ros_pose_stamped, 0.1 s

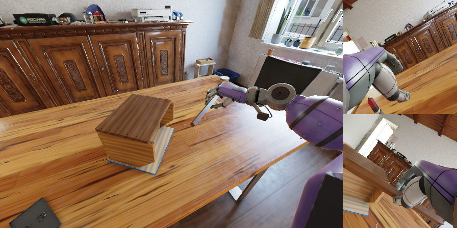R 516 -379 264, 55 26 -79, 67 43 61, 10, tips 16 33 124, 24 58 125, 7 58 125, -10 43 55. L 539 351 304, 51 -13 -85, -86 0 -52, 56, tips 15 -11 124, 24 -82 125, 7 -82 125, -10 -40 67. Base. Head -25 38. Camera 164 -37 568, 72 -34 -61, -43 -90 0
right_pose: {position: {x: 0.5156, y: -0.3788, z: 0.2639}, orientation: {x: 0.465, y: 0.825, z: 0.261, w: 0.188}}
right_gripper: {position: 0.0097}
right_thumb: {thumb_x: 0.0156, thumb_y: 0.0330, thumb_z: 0.1243}
right_index: {index_x: 0.0241, index_y: 0.0578, index_z: 0.1245}
right_middle: {middle_x: 0.0069, middle_y: 0.0575, middle_z: 0.1252}
right_ring: {ring_x: -0.0100, ring_y: 0.0435, ring_z: 0.0555}
left_pose: {position: {x: 0.5392, y: 0.3511, z: 0.3036}, orientation: {x: -0.669, y: 0.690, z: -0.234, w: 0.146}}
left_gripper: {position: 0.0560}
left_thumb: {thumb_x: 0.0147, thumb_y: -0.0111, thumb_z: 0.1242}
left_index: {index_x: 0.0237, index_y: -0.0820, index_z: 0.1254}
left_middle: {middle_x: 0.0066, middle_y: -0.0823, middle_z: 0.1248}
left_ring: {ring_x: -0.0103, ring_y: -0.0402, ring_z: 0.0665}
base: {forward: 0.0000, left: 0.0000, turn_left: 0.000}
head: {pan: -0.441, tilt: 0.658}

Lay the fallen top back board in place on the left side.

right_pose: {position: {x: 0.5183, y: -0.3475, z: 0.2583}, orientation: {x: 0.381, y: 0.842, z: 0.332, w: 0.188}}
right_gripper: {position: 0.0000}
right_thumb: {thumb_x: 0.0163, thumb_y: 0.0489, thumb_z: 0.1190}
right_index: {index_x: 0.0218, index_y: 0.0506, index_z: 0.1220}
right_middle: {middle_x: 0.0055, middle_y: 0.0490, middle_z: 0.1206}
right_ring: {ring_x: -0.0100, ring_y: 0.0436, ring_z: 0.0555}
left_pose: {position: {x: 0.5393, y: 0.3512, z: 0.3031}, orientation: {x: -0.669, y: 0.690, z: -0.234, w: 0.146}}
left_gripper: {position: 0.0561}
left_thumb: {thumb_x: 0.0147, thumb_y: -0.0105, thumb_z: 0.1241}
left_index: {index_x: 0.0238, index_y: -0.0821, index_z: 0.1257}
left_middle: {middle_x: 0.0066, middle_y: -0.0829, middle_z: 0.1256}
left_ring: {ring_x: -0.0104, ring_y: -0.0402, ring_z: 0.0664}
base: {forward: 0.0003, left: 0.0001, turn_left: 0.000}
head: {pan: -0.443, tilt: 0.658}
